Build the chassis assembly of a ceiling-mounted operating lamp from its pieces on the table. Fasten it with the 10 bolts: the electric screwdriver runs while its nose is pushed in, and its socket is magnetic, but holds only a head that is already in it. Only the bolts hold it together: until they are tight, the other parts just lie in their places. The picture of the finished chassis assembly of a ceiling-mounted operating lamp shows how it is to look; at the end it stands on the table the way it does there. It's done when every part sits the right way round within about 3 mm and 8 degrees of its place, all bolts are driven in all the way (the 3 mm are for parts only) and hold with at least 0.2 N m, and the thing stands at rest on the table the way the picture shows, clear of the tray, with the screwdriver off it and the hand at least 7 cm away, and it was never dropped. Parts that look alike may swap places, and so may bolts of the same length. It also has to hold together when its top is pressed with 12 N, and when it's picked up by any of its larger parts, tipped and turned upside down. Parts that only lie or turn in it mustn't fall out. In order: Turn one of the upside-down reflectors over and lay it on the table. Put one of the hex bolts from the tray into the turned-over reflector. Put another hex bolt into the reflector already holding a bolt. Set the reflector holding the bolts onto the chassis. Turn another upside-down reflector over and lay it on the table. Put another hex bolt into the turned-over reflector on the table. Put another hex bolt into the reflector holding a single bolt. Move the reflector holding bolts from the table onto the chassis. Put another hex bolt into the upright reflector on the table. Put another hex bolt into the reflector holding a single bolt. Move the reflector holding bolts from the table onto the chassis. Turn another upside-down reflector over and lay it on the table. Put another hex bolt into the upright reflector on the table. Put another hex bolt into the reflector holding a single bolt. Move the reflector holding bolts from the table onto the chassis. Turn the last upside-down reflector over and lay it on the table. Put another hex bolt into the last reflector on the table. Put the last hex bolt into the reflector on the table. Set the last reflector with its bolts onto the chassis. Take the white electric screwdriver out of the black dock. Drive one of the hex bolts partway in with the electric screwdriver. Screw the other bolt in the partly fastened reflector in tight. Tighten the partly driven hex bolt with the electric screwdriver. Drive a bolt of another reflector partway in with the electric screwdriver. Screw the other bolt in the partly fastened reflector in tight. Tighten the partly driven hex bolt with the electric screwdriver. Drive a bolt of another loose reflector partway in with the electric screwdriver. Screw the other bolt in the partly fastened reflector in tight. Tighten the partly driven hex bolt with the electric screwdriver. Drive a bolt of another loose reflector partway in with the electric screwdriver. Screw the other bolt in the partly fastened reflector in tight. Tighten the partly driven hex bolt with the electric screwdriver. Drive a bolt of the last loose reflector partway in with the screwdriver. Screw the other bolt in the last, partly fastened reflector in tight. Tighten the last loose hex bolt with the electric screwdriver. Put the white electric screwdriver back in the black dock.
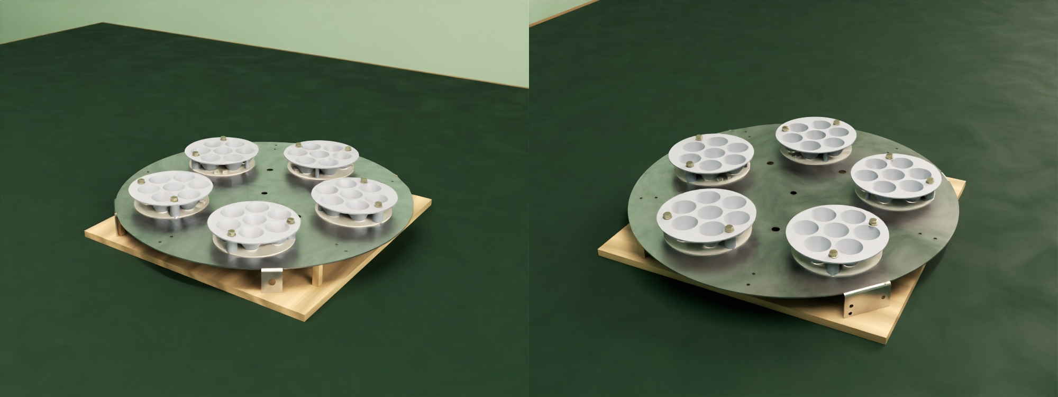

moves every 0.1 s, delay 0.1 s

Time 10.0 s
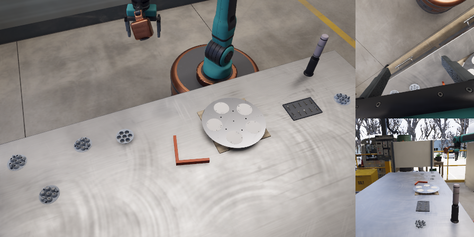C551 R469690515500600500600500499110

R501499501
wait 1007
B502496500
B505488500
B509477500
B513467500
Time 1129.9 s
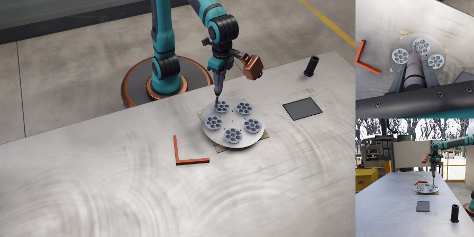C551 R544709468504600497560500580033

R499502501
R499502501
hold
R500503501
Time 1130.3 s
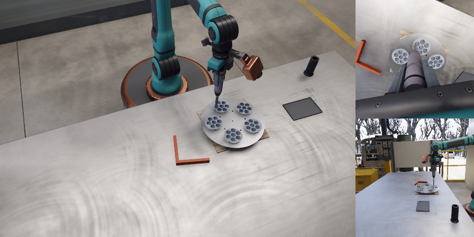C551 R544709468505600497560500580033

hold
hold
hold
hold
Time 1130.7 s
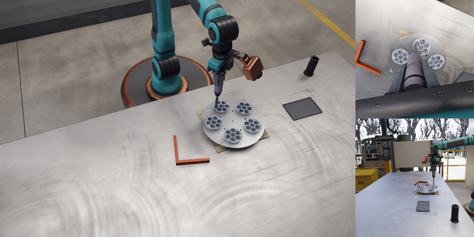C551 R544709468504600497560500580033

R499502501
hold
hold
R500502501
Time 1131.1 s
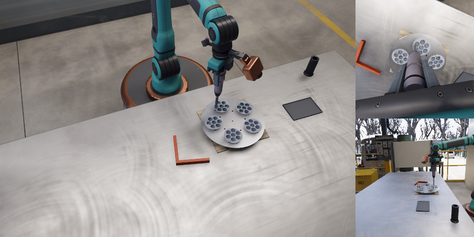C551 R544709468505600497560500580033

R500503501
hold
hold
hold
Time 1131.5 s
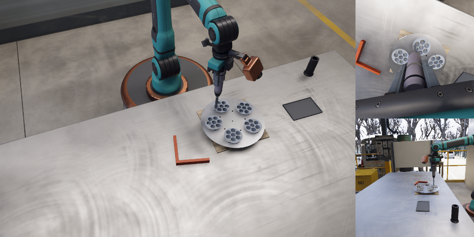C551 R544710468504600497560500580033

hold
hold
hold
hold
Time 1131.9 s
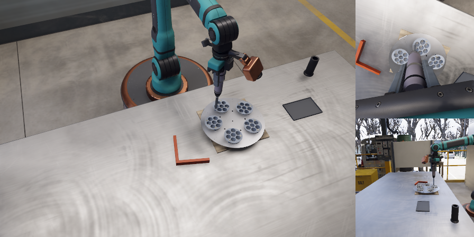C551 R544710468504600497560500580033

hold
R499502501
R499503501
hold
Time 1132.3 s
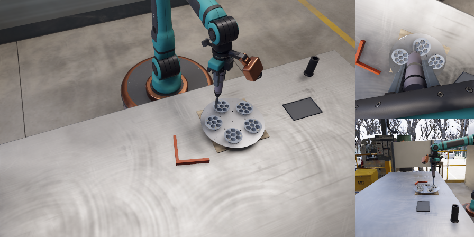C551 R544710468505600497560500580033

hold
hold
hold
hold
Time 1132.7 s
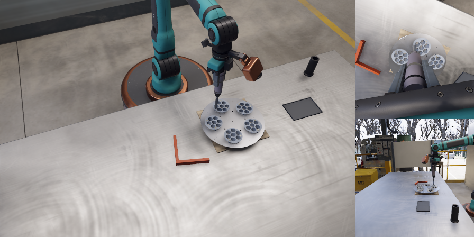C551 R544710468505600497560500580033

hold
hold
hold
hold
